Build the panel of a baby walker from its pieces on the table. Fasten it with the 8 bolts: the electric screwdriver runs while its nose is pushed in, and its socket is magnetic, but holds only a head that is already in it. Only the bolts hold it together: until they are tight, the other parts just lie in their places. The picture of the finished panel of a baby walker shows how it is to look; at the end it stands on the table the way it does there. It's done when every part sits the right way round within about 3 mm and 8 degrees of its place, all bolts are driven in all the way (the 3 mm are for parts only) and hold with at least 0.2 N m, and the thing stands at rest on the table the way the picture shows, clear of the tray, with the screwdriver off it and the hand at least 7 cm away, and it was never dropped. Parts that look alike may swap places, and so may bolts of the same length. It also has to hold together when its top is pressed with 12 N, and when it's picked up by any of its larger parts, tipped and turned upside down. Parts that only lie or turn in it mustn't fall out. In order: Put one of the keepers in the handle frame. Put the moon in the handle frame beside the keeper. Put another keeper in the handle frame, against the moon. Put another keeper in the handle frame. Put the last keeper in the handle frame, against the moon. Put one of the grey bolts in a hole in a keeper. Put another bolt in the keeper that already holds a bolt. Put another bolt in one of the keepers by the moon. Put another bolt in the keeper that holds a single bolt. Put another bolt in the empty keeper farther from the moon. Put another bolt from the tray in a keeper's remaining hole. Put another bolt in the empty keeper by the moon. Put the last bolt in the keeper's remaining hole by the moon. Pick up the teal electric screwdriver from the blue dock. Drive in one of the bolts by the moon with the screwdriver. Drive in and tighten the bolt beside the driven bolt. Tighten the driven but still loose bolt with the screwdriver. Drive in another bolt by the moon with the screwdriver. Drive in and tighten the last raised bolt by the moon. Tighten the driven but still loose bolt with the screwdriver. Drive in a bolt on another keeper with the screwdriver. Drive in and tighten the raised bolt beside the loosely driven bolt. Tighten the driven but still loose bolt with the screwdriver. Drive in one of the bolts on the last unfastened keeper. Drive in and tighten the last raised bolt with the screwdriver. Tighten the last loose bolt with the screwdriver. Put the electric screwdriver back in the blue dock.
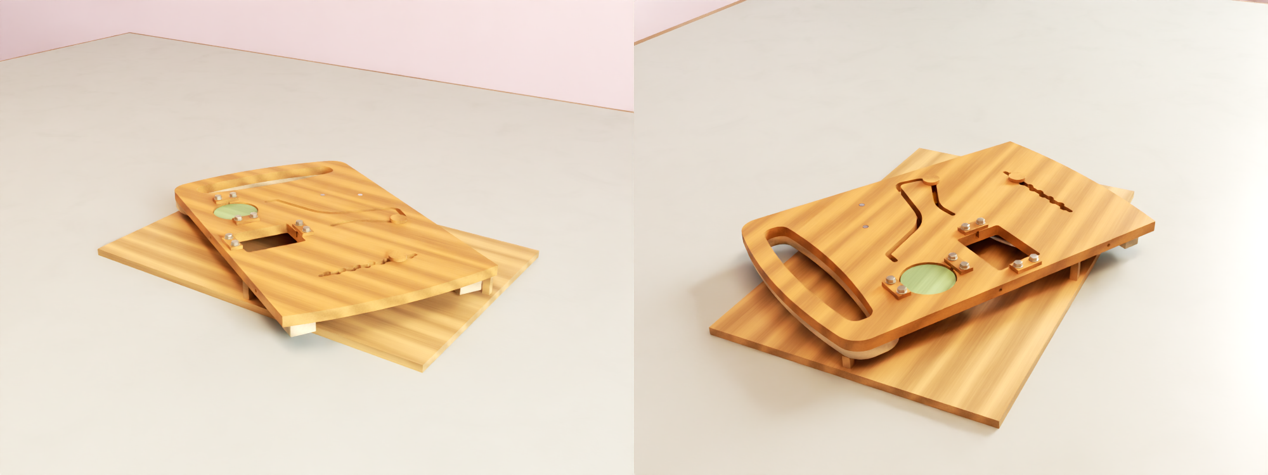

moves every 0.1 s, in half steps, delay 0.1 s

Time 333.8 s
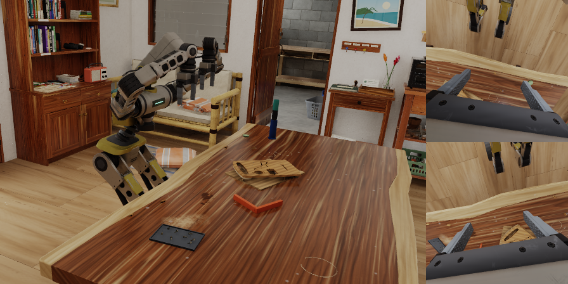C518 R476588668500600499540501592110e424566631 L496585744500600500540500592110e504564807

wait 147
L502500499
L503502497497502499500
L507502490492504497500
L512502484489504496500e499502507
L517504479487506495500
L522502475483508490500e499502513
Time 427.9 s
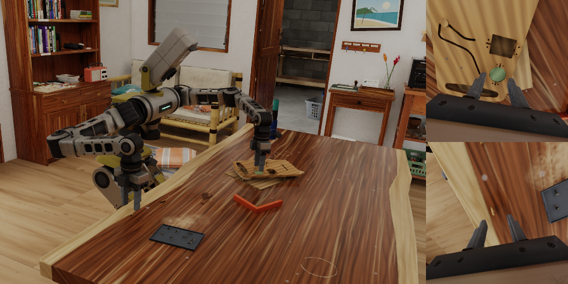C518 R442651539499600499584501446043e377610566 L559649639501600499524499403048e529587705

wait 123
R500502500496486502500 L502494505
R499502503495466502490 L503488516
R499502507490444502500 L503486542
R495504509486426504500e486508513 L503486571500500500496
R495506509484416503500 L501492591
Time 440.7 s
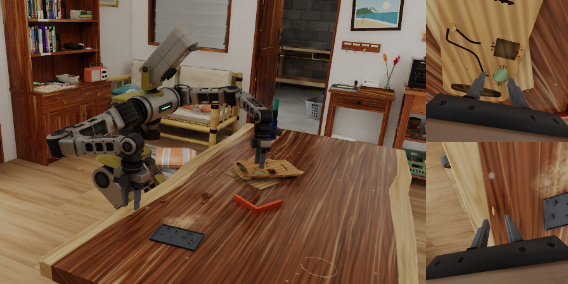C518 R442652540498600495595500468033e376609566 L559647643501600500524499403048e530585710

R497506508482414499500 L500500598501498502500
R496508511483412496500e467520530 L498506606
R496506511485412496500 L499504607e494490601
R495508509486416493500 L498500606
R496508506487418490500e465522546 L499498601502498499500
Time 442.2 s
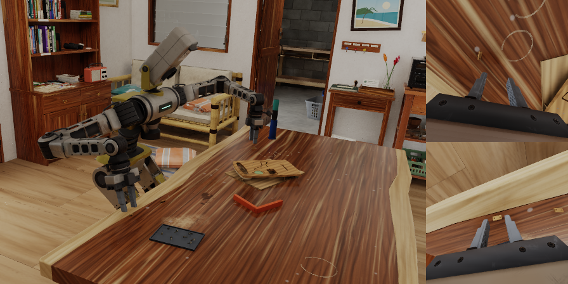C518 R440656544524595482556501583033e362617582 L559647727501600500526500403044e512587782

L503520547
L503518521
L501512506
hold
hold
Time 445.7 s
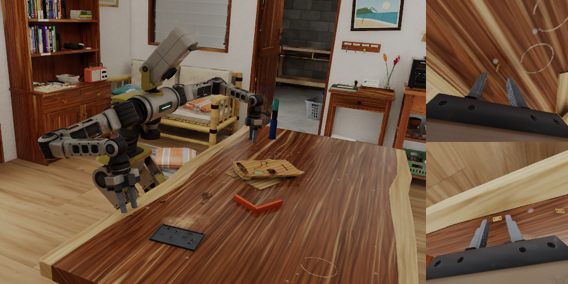C518 R440657544524595482556502583036e362617582 L560651738501600500527500404044e507590787

R498514501 Le501494497
R500512500
R502510499
R500508500 L500502500
R500504500
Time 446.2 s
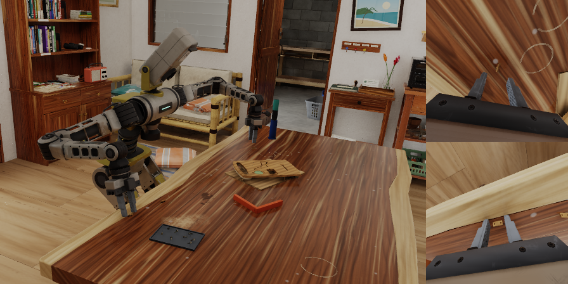C518 R440660544524595482556502583031e362618582 L560651738501600500527500404044e507589787

hold
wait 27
R500502500501500502468
hold
R499502498500500500500
hold
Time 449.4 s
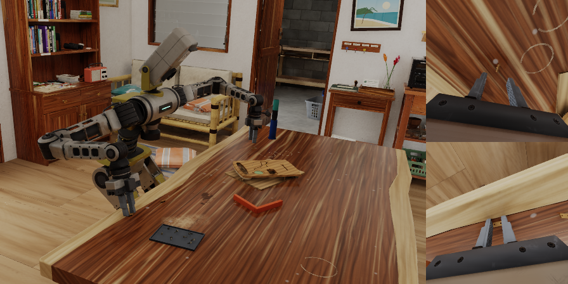C518 R440661544523596483555502583020e362617582 L560651738501600500527500404044e507589787

hold
hold
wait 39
R499500498
R498488501
R501470502500502500500
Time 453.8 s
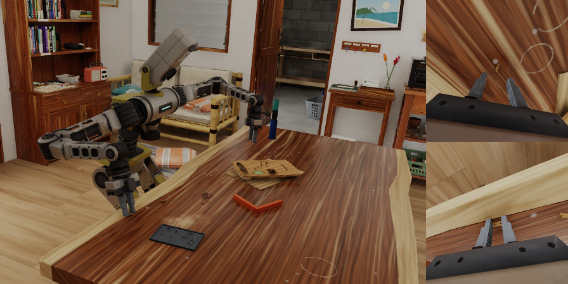C518 R440660544524596483556501583020e362618582 L560651738501600500527500404044e507589787

R511448510502508504500e517492479
R526436519505516507500
R548444536509528511500
R569464553513538514500
R579486561515542513500
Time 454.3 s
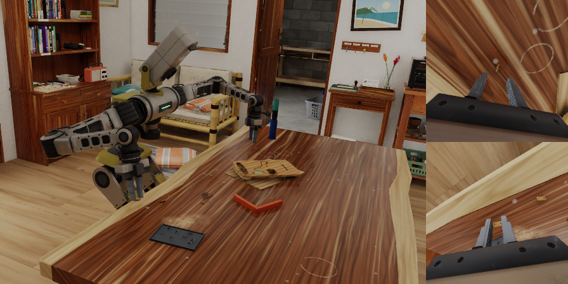C518 R446648548518597483566501576020e369613574 L560651738501600500527500404044e507589787

R581500565516544512500
R585502565518544512500
R588500566519544509500
R590500565520544506500
R589500564519544505500e608448481
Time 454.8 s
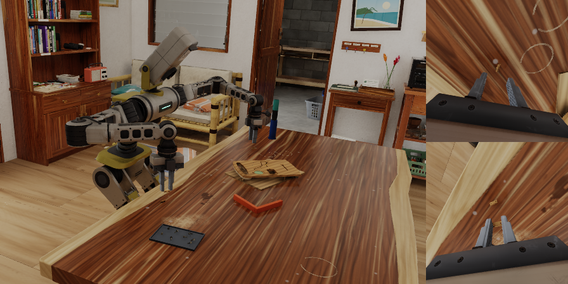C518 R468646565501600494590502544020e397595556 L560651738501600500527500404044e507589787

R586498563521544504500
R584498561521544502500
R579500561522544499500
R579500561521546497500e569482509
R580500563523546497500
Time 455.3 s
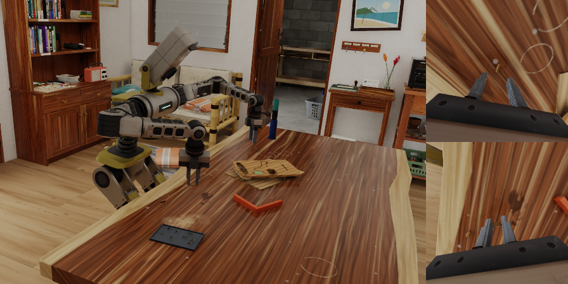C518 R491646583498599513600501506020e423585554 L560651738501600500527500404044e507589787

R583500564522544495500
R585500565521544493500
R589500564520544491500
R589500564519544489500e554498518
R585500563519544487500
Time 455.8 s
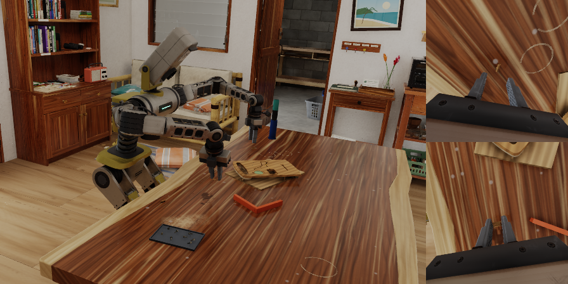C518 R513647601510595530594501465020e441583558 L560651738501600500527500404044e507589787

R586496561518544486500
R587494558518544486500
R587496560517546484500
R586498563514546483500e555484535
R586496561513544481500 Le500504500
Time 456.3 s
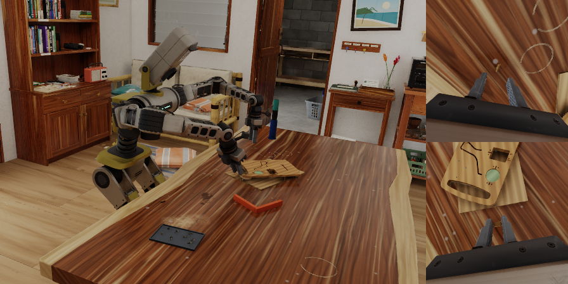C518 R538647620537586535569500428020e455583564 L560651738501600500527500404044e507589787

R586494556513544479500e559472555
R586496556511544480500
R585494559508542479500
R576504554505538482500
R562510543504530485500
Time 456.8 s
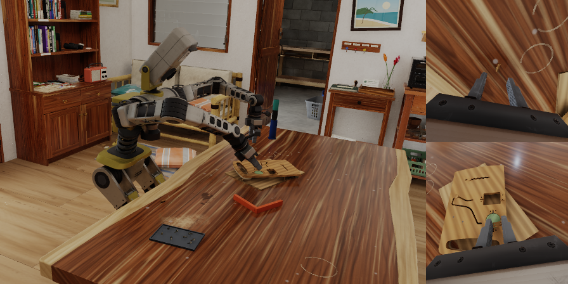C518 R560647637562575524536499407020e472577581 L560651738501600500527500404044e507589787

R538512522503518488500
R518512505501508493500
R506506499
R502502499
hold
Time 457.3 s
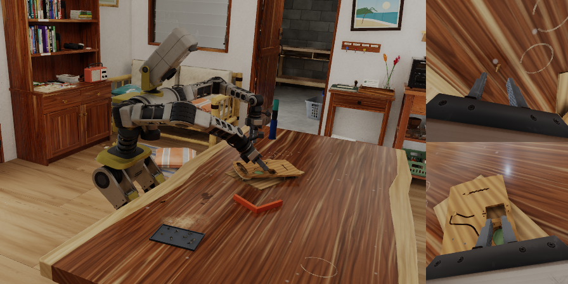C518 R567650642569570517525499403020e480582588 L560651738501600500527500404044e507589787

hold
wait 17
R499504498
R497506497
R497508497
R497506499
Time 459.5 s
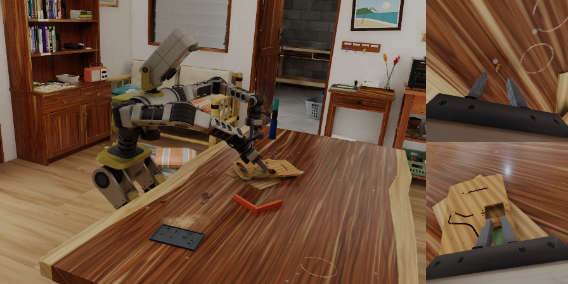C518 R566650641569570517525499403020e479582588 L560651738501600500527500404044e507589787

R498506501
hold
R499502498
hold
hold
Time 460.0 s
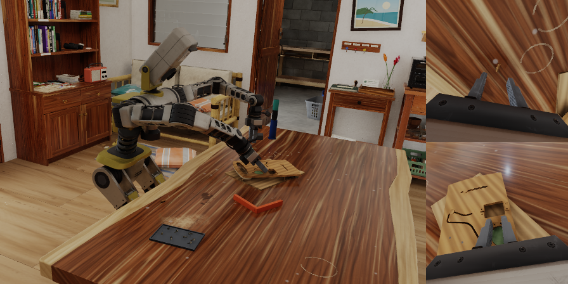C518 R566651641569570517525499403020e479583587 L560651738501600500527500404044e507589787

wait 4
R500502500
hold
R503500501
hold
hold
R502500499
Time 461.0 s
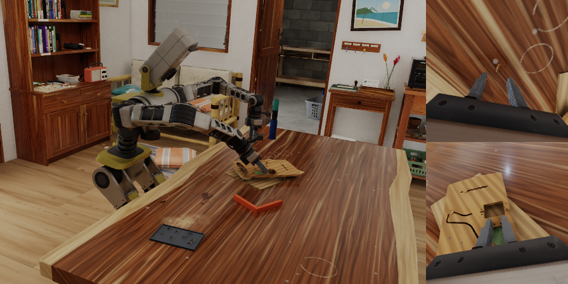C518 R566652641569570517525499403020e479583587 L560651738501600500527500404044e507589787

hold
R502500499
hold
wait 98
R502500499500502500514 L500500500500504500500
R502502499500502500508 L502502499499520503500
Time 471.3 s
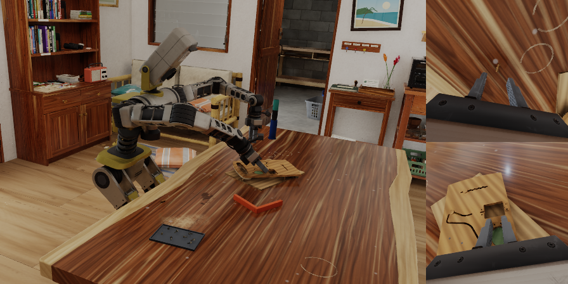C518 R566652641569570517525499403020e479583588 L560651738501600500527500404044e507589787

L504502498499538507490
L505504498501562513500
L508506499502582514500
R500500500 L510506498503590516500
R500498500 L508506499506590515500
